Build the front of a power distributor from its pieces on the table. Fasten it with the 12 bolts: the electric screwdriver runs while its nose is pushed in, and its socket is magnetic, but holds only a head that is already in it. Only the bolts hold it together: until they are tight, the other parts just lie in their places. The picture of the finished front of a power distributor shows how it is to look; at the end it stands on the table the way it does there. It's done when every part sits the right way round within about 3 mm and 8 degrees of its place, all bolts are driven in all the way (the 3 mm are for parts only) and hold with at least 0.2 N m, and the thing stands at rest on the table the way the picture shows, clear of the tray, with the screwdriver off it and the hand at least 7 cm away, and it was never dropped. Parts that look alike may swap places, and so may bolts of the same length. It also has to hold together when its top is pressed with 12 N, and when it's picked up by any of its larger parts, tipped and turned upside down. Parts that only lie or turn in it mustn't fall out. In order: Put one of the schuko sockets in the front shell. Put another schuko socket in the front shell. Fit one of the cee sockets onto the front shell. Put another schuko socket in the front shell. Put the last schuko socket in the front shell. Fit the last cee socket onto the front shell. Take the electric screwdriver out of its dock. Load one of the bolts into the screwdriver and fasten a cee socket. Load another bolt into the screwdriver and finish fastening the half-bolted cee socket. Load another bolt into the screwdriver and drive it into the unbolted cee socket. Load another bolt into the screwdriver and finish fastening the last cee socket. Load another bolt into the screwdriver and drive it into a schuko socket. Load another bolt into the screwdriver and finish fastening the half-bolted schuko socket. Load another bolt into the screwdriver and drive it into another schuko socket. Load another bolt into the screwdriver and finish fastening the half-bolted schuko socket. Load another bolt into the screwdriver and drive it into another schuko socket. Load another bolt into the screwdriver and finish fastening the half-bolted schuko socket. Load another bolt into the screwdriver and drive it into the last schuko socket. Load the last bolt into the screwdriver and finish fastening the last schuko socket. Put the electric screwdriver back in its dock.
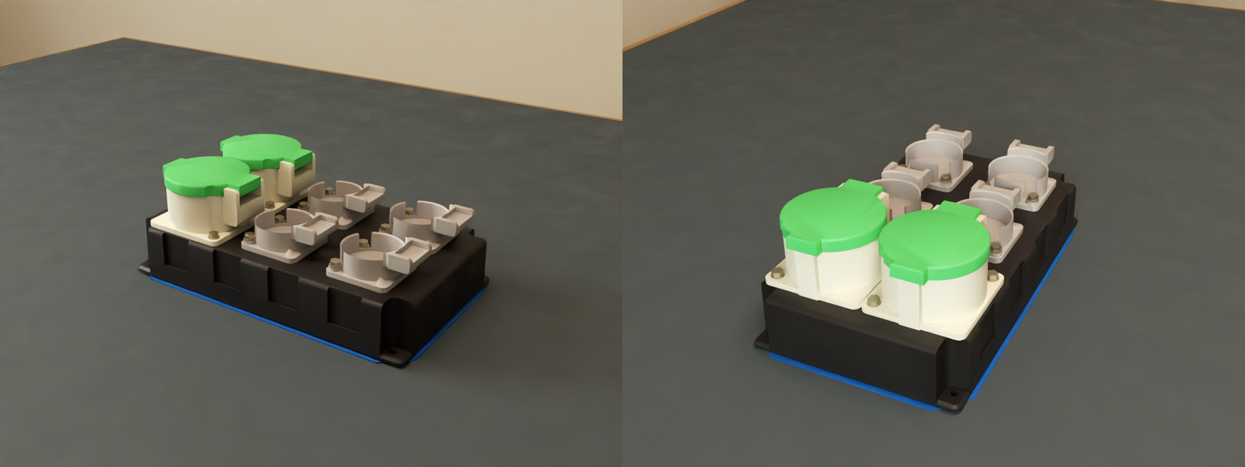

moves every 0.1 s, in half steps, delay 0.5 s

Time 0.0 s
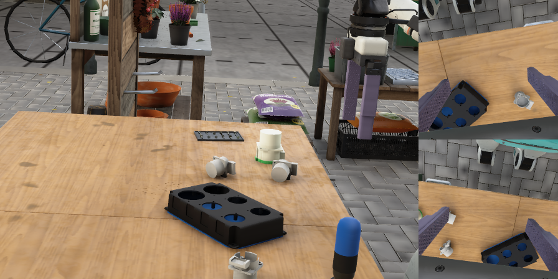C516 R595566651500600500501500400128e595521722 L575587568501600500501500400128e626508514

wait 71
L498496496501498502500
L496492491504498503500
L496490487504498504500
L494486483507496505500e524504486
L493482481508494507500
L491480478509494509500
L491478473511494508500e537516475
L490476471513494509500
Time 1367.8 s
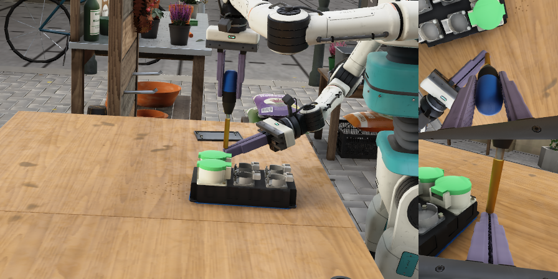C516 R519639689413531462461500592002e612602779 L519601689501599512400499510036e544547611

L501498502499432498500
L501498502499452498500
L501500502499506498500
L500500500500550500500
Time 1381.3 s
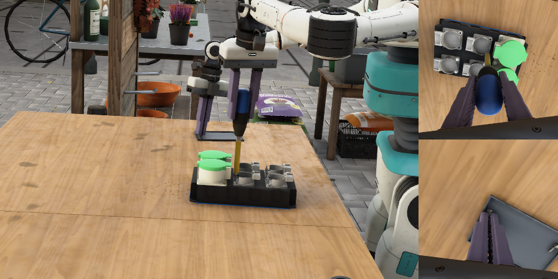C516 R502654785488599490588515545003e583570791 L524605651496599512405500469036e560543575

L503512501
L503512501499500498500
L502512499
L502510499
hold
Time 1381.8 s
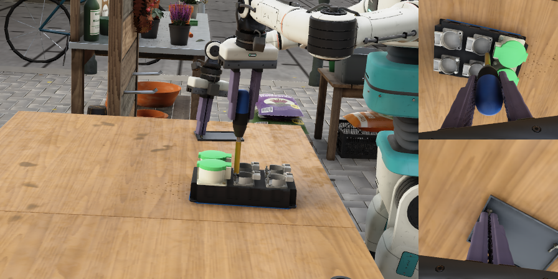C516 R502654785488599490588515545003e583570791 L524606651496599512405500469036e560544575

hold
Le501512502
L502512499
L502514499
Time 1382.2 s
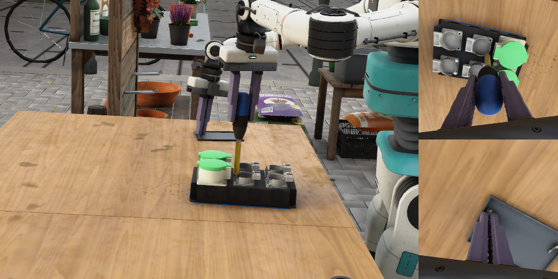C516 R502654785488599490588515545003e583570791 L524607651496599512405500469036e560544575

hold
hold
L502512499
hold
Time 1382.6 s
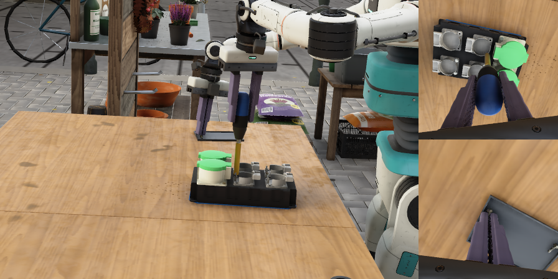C516 R502654785488599491588515545003e583570791 L524607651496599512405500469036e560545575

L502512499
hold
L503514501
hold
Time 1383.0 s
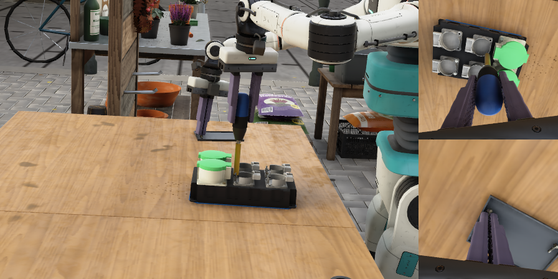C516 R502654785488599490588515545003e583570791 L524607651496599512405500469036e560546575

hold
R500502500
R500496500
R500488500 L504512498
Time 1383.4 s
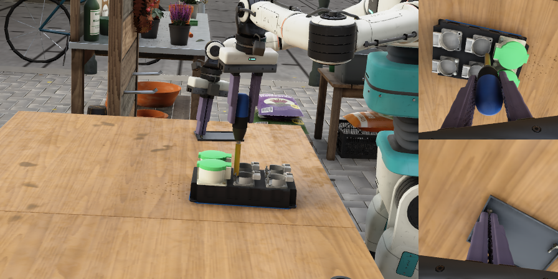C516 R502654785488599490588515545003e583570791 L524608651496599512405500469036e560546575

R501476493499496503500 L504514498
R503468483499492507500
R505468469497488513500
R507470456496482515500
